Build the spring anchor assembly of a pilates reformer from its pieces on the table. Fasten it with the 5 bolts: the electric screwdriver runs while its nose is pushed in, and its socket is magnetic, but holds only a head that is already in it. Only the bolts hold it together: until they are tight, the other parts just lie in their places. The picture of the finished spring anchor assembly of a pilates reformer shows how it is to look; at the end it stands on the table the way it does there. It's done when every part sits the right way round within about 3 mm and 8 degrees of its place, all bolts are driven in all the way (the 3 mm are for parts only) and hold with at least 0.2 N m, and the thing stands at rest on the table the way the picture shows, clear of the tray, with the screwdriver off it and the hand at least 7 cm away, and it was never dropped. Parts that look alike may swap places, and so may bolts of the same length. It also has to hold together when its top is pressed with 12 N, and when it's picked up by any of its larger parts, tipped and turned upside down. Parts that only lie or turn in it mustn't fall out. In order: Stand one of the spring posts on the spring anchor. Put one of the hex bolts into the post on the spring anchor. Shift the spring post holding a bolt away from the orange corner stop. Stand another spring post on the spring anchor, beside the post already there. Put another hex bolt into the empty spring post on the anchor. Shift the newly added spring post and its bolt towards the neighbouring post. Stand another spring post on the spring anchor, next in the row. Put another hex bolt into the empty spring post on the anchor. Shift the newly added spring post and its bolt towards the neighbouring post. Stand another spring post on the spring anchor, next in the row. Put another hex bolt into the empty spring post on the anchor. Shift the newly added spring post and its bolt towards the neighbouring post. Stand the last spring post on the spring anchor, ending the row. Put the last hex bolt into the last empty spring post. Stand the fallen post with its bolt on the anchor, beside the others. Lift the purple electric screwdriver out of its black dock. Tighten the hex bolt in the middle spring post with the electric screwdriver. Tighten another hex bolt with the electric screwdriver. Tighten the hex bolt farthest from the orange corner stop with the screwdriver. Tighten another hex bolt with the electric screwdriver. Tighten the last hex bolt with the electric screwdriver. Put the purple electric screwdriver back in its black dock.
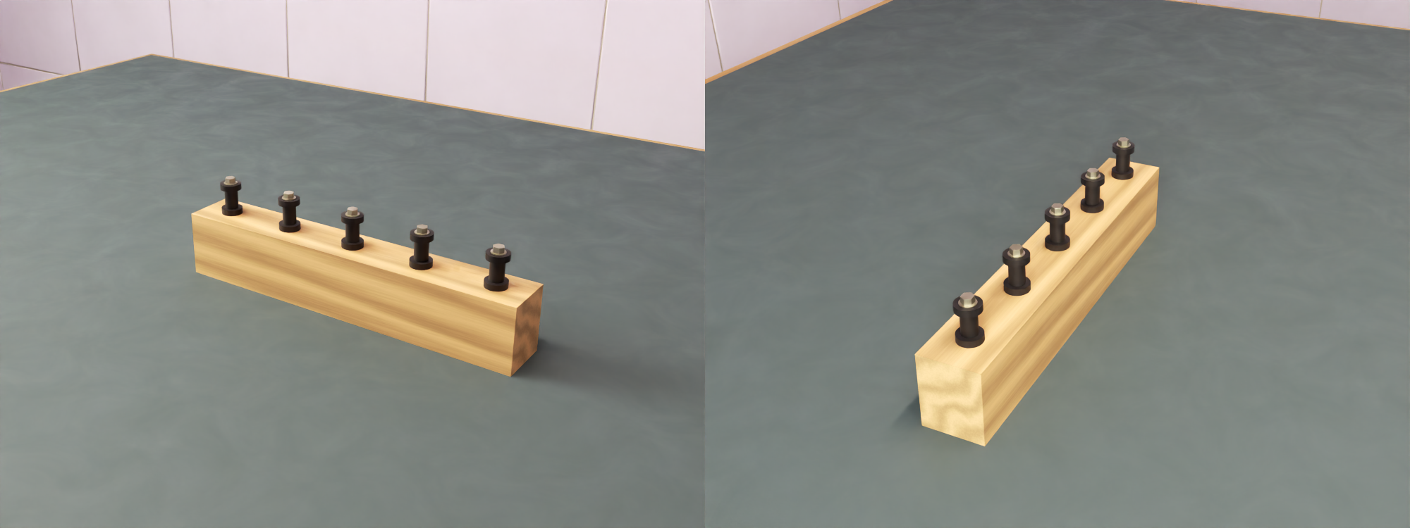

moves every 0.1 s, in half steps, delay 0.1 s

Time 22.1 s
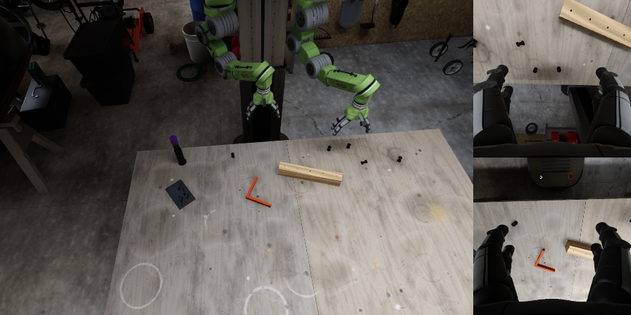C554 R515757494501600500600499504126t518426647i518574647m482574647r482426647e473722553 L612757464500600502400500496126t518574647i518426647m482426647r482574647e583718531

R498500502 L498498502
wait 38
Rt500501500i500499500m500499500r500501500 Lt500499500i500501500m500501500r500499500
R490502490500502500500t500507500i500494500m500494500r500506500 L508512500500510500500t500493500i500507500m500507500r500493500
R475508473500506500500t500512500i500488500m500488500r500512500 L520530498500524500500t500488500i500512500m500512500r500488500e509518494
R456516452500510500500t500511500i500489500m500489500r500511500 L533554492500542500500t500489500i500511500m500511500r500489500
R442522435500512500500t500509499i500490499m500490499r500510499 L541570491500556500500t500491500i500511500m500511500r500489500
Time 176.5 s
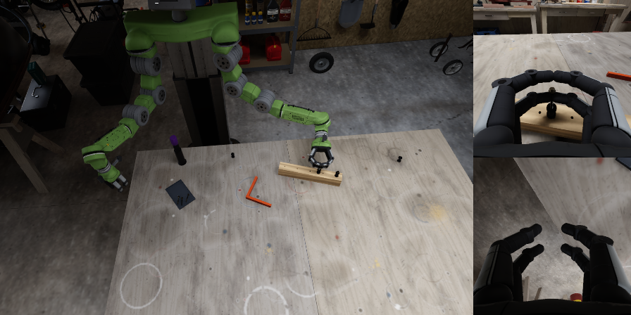C554 R338787421500600500588499453028t518478647i518522647m482522647r482478647e362743493 L579790434486528405401499514000t518508630i518495630m482493631r482508630e520764526

L501502512480500502500
L503502512478500503500
L503504512476500503500
L503504512476500503500
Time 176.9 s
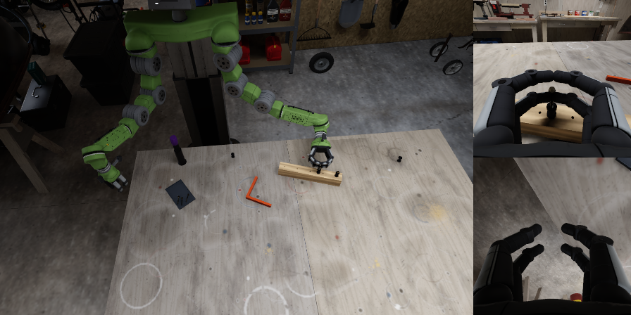C554 R338787421500600500588499453028t518478647i518522647m482522647r482478647e362743493 L579790436485517402401499515000t518508630i518495630m482493631r482508630e520766527

L501506512480500502500
L500512508486500501500
L497514507490500502500
L498512502
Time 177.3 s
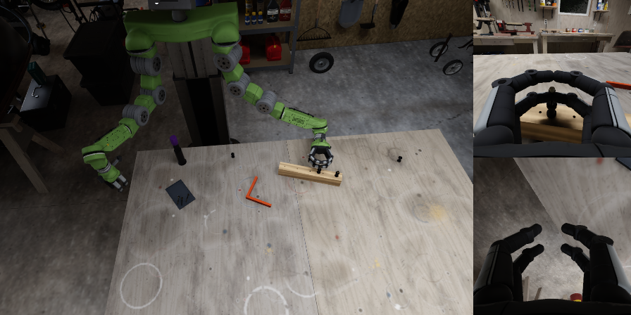C554 R338787421500600500588499453028t518478647i518522647m482522647r482478647e362743493 L580791438485503401401499515000t518508630i518495630m482493631r482508630e523767527

L498508500
L498502500
Lt500498499i500502498m500504497r500496497
Lt500503500i500496500m500498499r500502499
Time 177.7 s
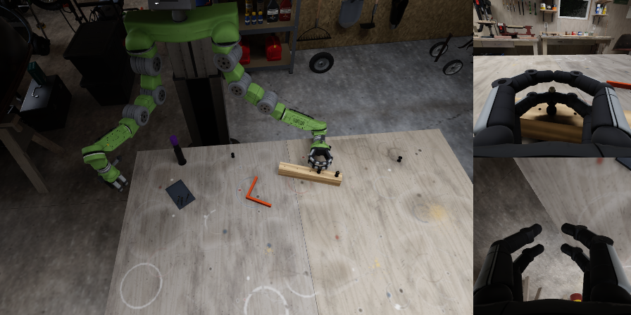C554 R338787421500600500588499453028t518478647i518522647m482522647r482478647e362743493 L580793438485501401401499515000t518508630i518495630m482493631r482508630e524767527

Lt500509501i500489501m500491500r500509500
Lt500512502i500486501m500488501r500512501
Lt500509501m500490501r500510501
Lt500504500
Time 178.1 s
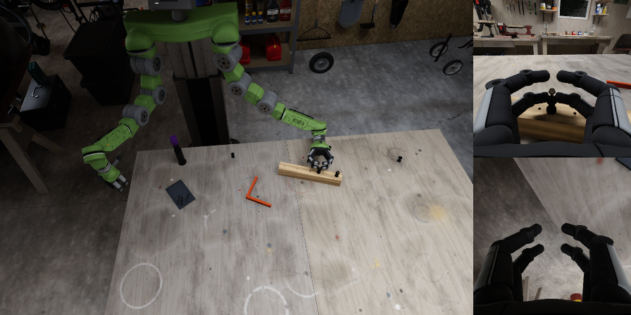C554 R338787421500600500588499453028t518478647i518522647m482522647r482478647e362743493 L580793438485501401401499515013t518515631i518487630m482486630r482514630e524767527

hold
hold
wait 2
L498502500
L498508498
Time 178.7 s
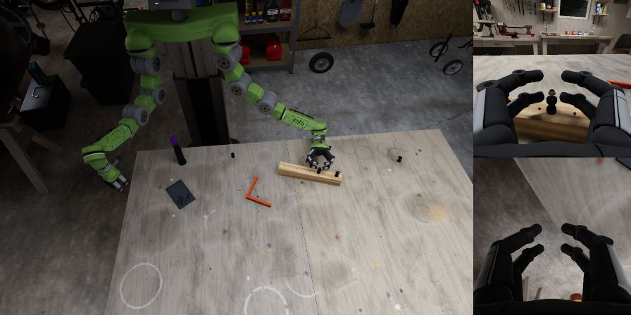C554 R338787421500600500588499453028t518478647i518522647m482522647r482478647e362743493 L580794438485501401401499515023t518519631i518480631m482481631r482520631e524767527

L497516497
L499522494502500500500
L499522494
L497518497
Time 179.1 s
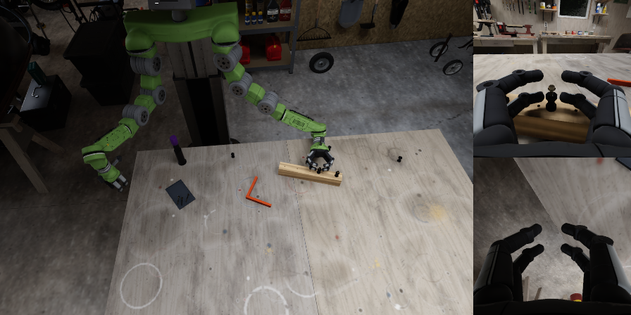C554 R338787421500600500588499453028t518478647i518522647m482522647r482478647e362743493 L579797437485501401401499515023t518519631i518480631m482481631r482520631e525767526

L498510500
hold
hold
hold
